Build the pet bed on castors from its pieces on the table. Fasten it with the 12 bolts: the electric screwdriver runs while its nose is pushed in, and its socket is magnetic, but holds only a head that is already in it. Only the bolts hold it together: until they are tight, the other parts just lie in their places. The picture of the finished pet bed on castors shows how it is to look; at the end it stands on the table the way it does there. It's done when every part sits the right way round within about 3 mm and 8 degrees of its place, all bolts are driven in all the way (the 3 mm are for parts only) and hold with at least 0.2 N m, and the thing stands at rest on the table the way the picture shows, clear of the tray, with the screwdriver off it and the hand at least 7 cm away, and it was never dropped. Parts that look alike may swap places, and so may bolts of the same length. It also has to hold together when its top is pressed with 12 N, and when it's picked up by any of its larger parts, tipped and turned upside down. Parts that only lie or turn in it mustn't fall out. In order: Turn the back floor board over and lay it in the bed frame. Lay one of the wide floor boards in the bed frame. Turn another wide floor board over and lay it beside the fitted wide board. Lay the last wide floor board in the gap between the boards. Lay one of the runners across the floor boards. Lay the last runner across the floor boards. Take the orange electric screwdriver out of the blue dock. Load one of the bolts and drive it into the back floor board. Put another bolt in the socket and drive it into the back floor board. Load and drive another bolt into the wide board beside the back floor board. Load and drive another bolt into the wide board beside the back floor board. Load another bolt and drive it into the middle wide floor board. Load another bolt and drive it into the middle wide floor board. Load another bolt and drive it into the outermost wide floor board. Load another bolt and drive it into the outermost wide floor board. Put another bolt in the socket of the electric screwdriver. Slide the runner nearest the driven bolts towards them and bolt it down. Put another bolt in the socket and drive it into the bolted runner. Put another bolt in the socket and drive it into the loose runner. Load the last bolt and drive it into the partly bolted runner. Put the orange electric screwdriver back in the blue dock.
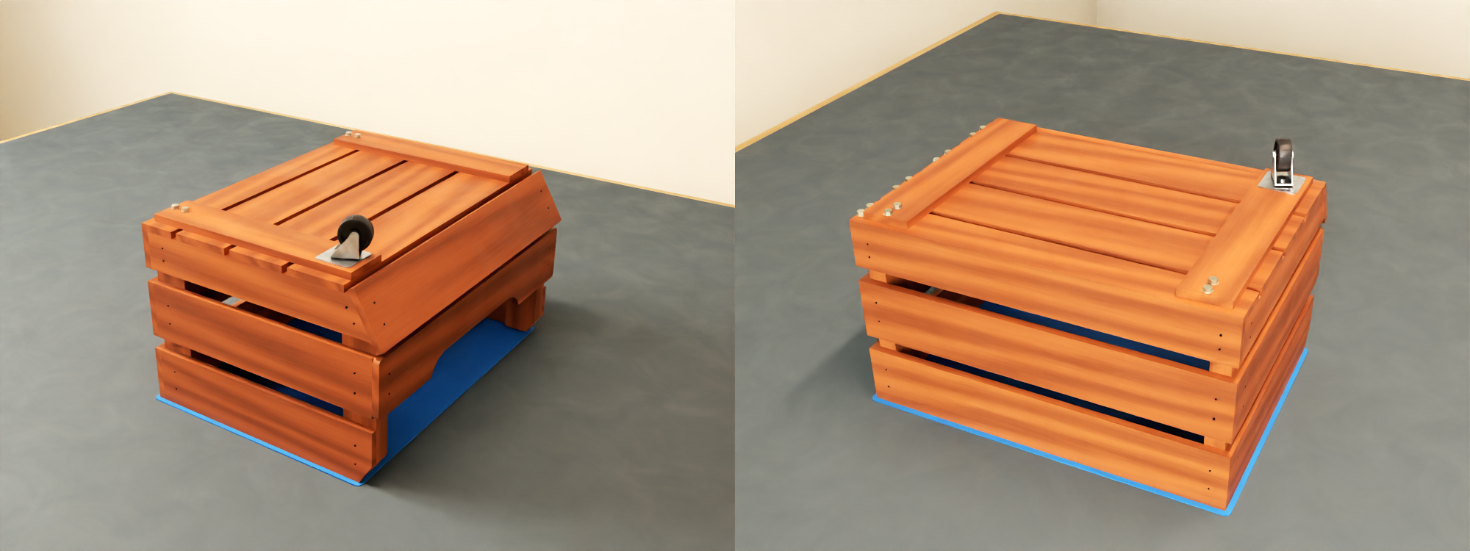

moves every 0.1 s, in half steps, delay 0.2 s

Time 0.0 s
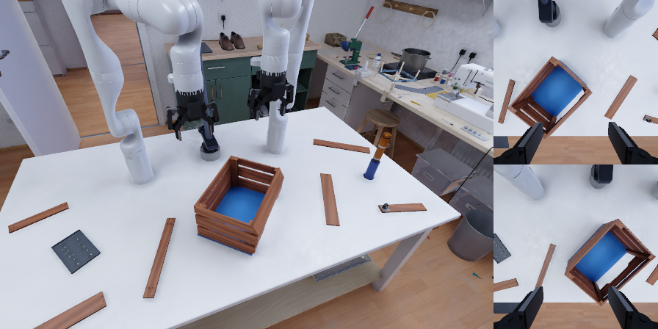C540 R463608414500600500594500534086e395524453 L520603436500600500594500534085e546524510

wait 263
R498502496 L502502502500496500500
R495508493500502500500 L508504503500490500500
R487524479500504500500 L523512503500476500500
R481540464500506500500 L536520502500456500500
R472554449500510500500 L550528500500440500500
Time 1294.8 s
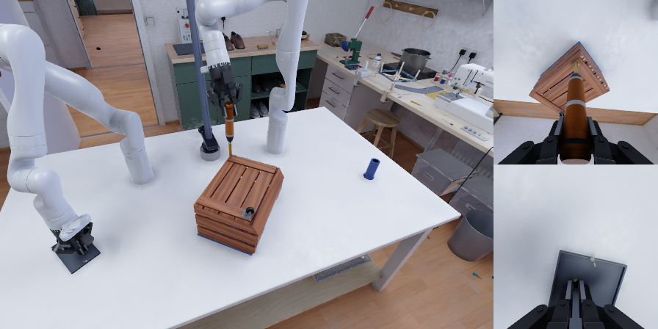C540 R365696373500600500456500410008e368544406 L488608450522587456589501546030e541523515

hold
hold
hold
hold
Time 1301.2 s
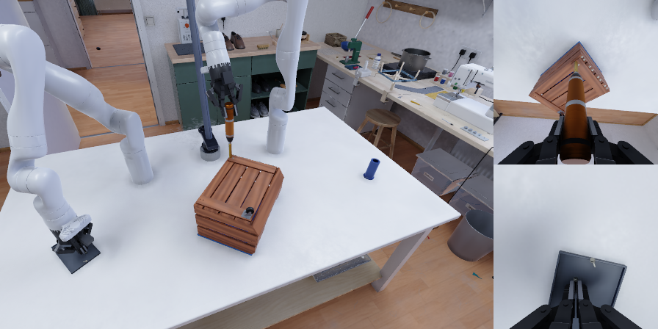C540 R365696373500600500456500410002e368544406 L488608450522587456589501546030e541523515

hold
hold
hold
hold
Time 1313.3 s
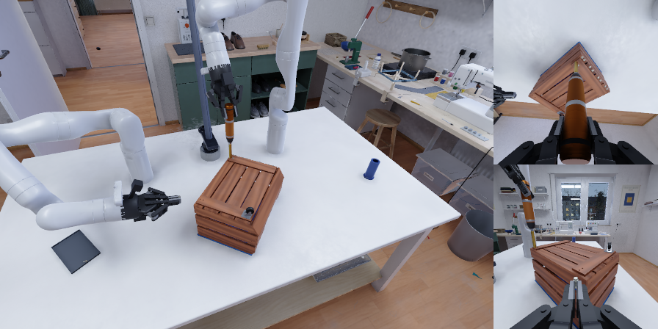C540 R446654392593515534534500406002e317594396 L488608450522587456589501546030e541523515

L500476496
L494464487
L479470464
L466476440
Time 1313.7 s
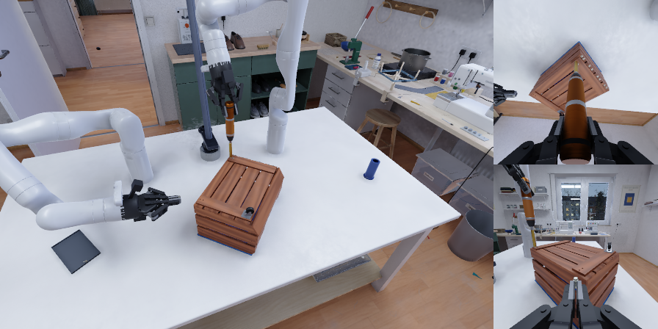C540 R446654392593515534534500406002e317594396 L488605450522588457589500546030e541523515

L454486421
L447492410
L444494404
L444492402
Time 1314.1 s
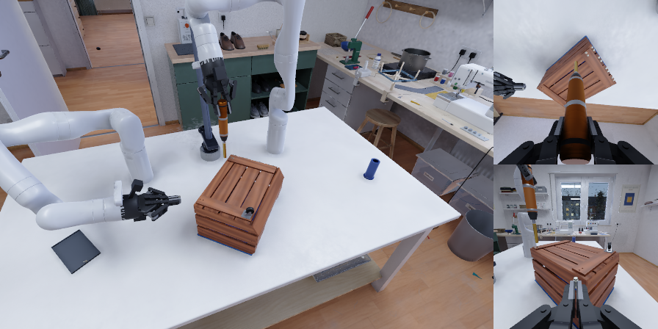C540 R447654392593516534534500406002e317594396 L480600436523588458588500547030e532526499

L441492400
L439492401
L444490408
L451488417
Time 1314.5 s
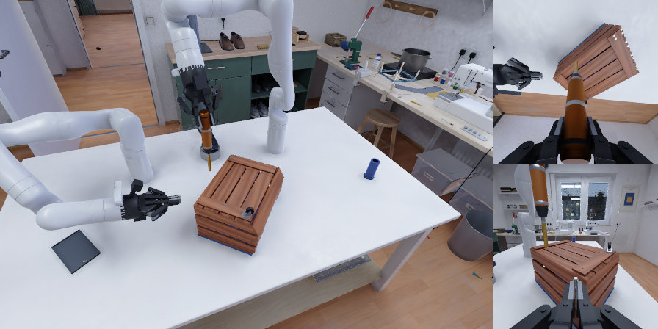C540 R447654392593516534534500406002e317594396 L468599415523588458588499547030e517535481

L454492425
L451498433
L455504447
L463506464
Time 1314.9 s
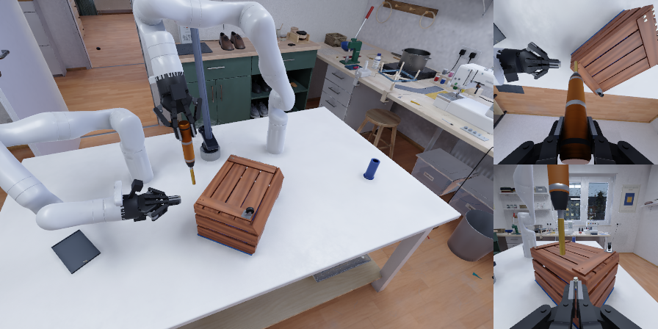C540 R447654392593515534534500406002e317594396 L457598398523588458588499547030e502547469

L471506479
L483502492
hold
L498496500
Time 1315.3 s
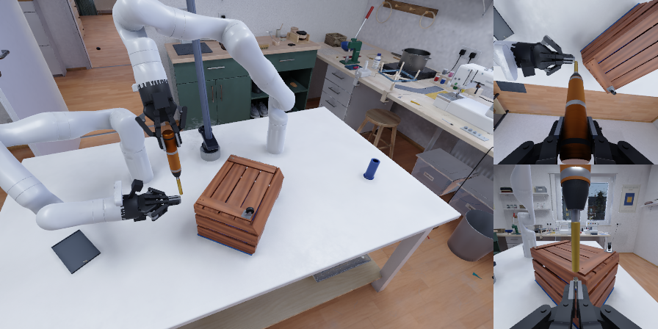C540 R447654392593515534534500406002e317594396 L450599391523588458588500547030e494554466

hold
hold
hold
hold
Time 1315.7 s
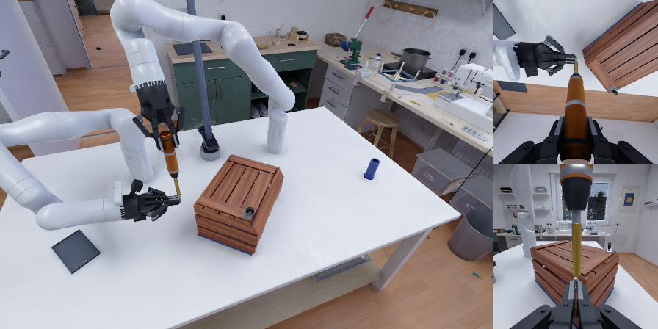C540 R446654392593515534534500406002e317594396 L449599391523587457589500546030e493554466

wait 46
L500500500
L502502500
L502506502
L500506502
L500506502
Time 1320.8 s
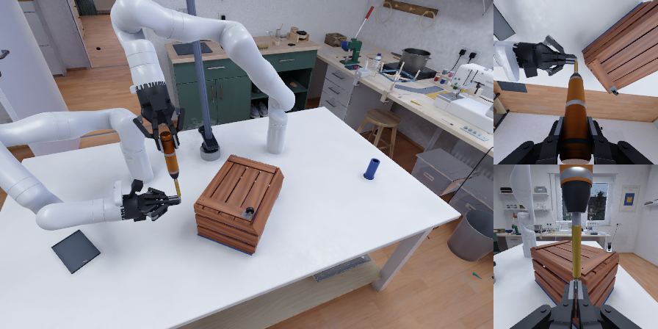C540 R446654392593515534534500406002e317594396 L449600391523587457588500547030e494554466

L502506500
L502506500
L502510500
R500496500500500498500 L500512500
